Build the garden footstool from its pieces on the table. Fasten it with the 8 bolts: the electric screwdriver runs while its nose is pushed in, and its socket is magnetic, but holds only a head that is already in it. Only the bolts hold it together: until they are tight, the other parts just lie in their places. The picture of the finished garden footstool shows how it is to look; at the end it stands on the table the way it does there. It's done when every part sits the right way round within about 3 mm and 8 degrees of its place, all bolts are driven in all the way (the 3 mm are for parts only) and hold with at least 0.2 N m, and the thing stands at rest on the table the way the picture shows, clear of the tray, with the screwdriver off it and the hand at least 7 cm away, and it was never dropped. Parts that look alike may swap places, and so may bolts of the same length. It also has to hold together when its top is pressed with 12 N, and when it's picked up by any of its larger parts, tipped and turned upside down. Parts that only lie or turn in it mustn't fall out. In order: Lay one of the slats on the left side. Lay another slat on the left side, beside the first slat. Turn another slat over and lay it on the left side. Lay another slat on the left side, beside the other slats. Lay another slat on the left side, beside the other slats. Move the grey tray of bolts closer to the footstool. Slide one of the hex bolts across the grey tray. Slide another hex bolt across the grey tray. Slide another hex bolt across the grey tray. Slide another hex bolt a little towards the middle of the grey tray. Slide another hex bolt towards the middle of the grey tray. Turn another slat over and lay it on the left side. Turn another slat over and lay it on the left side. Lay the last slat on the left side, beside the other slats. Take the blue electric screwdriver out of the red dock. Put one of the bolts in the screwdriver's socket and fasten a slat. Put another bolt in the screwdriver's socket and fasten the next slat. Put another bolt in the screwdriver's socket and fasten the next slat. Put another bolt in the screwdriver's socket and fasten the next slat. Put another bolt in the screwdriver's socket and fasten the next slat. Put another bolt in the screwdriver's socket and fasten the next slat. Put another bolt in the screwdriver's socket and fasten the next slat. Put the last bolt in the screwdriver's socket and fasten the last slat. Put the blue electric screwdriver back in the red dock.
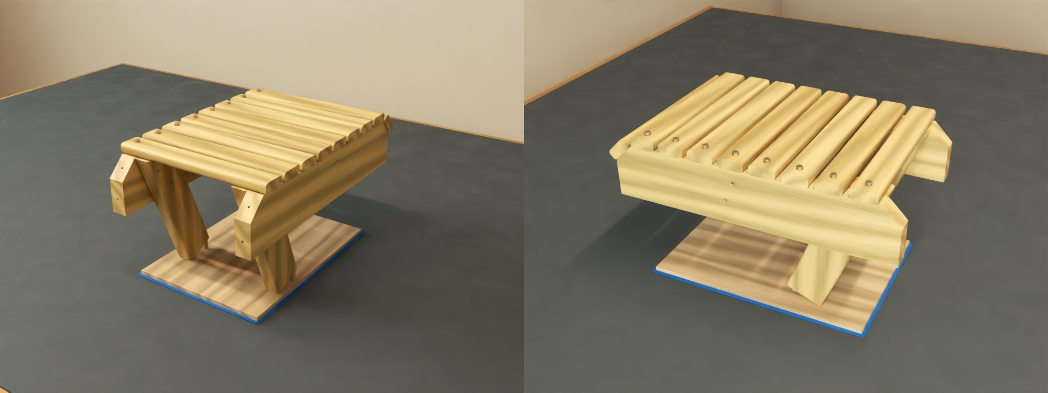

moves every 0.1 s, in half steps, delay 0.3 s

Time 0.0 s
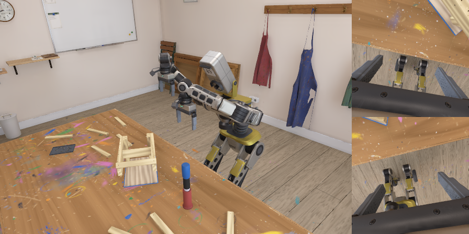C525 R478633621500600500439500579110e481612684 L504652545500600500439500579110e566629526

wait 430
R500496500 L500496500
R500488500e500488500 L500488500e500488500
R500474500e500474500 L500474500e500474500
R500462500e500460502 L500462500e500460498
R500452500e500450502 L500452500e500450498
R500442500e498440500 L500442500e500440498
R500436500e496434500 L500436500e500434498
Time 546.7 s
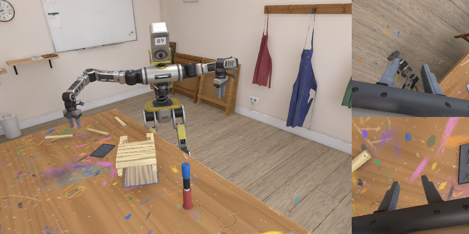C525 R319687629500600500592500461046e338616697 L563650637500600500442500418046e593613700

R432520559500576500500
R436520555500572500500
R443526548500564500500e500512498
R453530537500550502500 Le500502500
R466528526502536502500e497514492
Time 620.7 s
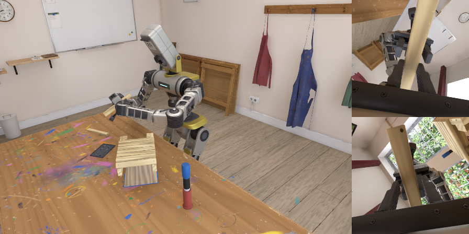C525 R404639598525483405552585498046e418683708 L409636603476517596447415502027e490632527

R498502506 L502500494498500500500
R495504518 L507500483494500500500
R486510535504500500500 L516504471484500501500
R474520556512500501500 L527516460466502504500
R463534571522500504500 L535528451448506506500
R453546577532500506500 L539536451438510506500e525426490
R447552576542500505500 L539540451432512507500
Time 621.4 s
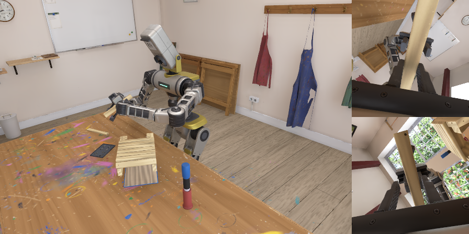C525 R402640604525485404552585500046e420682711 L411637598476525594448415509027e492629525

R443554570548500505500 L539540451432514505500
R440556564553502506500 L537540453434516501500
R438558561555502508500 L537542455434518499500
R438560559555502508500 L537542457434520499500
R438558557555504508500 L539540455434520497500e493444515
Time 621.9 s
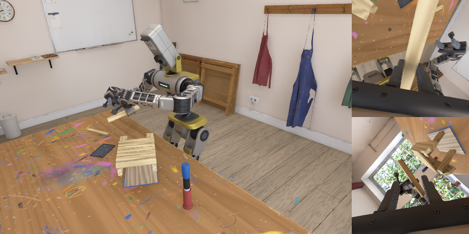C525 R389653623524520405549582530046e418669728 L422647585481572567456433560027e499612523

R440558554557504508500 L539540453435522493500
R438558555557504508500 L539542455437522488500
R440556552553504508500 L537542459441522488500
R445548548547504509500e463436489 L532538466451518487500
R451542546543506509500 L526536470457516489500
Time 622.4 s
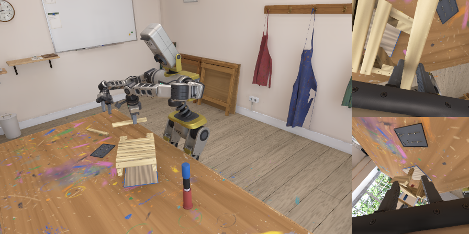C525 R373668638519566427544561566046e407647735 L432658573493598516470482594027e498599526

R451546546547506511500 L522538474465514488500e467486522
R447554548551506510500 L519542479471512490500
R445558548553506510500 L511538485481506493500
R447560546551506510500 L504528496
R458556535543506511500 L500514500
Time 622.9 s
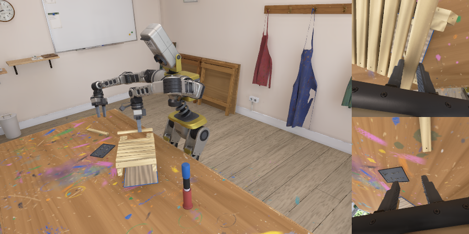C525 R358682652510592462544530585046e398636731 L439669564503597475485525596027e490593532

R470550526531504510500 L500506502500500500500
R483538515519502507500
R492526507
R498514502502500500500
R500508502
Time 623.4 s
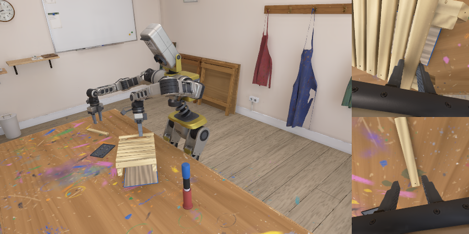C525 R347696662501600498547501588046e392646719 L440674563504595470487531594027e486594534

R500502500
hold
hold
hold
hold
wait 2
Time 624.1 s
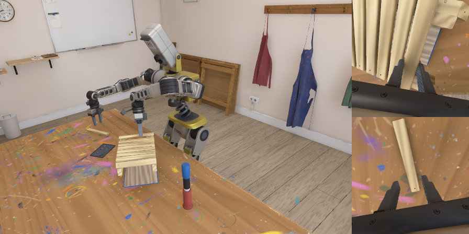C525 R346699662500600500547500588046e392647718 L440674563504595470487531594027e486594534

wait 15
L500502498
L500508498498502500500
L498510498
L498510500496500498500
L498506500
L498506500
hold
hold
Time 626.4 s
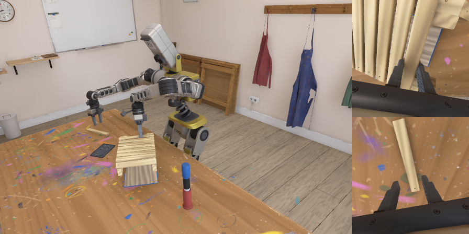C525 R346699662500600500547500588046e392647718 L440676563505595468488533594027e484595534

hold
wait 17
L500502500500502502514
L500500500500502502510
L500498500500500500500
hold
